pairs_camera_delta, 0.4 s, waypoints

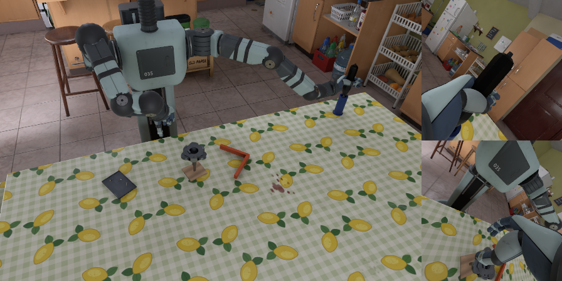R -159 -42 1016, -1 72 69, 21 -67 71, 45, tips 12 10 105, 20 67 105, 6 67 105, -8 34 55. L 664 -257 1328, 97 16 -19, -25 66 -71, 0, tips 12 -47 98, 19 -45 104, 3 -43 103, -10 -42 102. Base. Camera 882, 1 -74 -68

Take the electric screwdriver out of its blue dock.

R: position x=+0 y=+0 z=+0 grip=+1 thumb thumb_x=+0 thumb_y=+0 thumb_z=+0 index index_x=+0 index_y=+0 index_z=-1 middle middle_x=+0 middle_y=+0 middle_z=+0 ring ring_x=+0 ring_y=+0 ring_z=+0 | L: position x=-2 y=-41 z=-39 rotation rx=-0.1 ry=-0.2 rz=+0.3 thumb thumb_x=+6 thumb_y=-5 thumb_z=-2 index index_x=-1 index_y=+10 index_z=-4 middle middle_x=+0 middle_y=+1 middle_z=-1 ring ring_x=+0 ring_y=+1 ring_z=-1
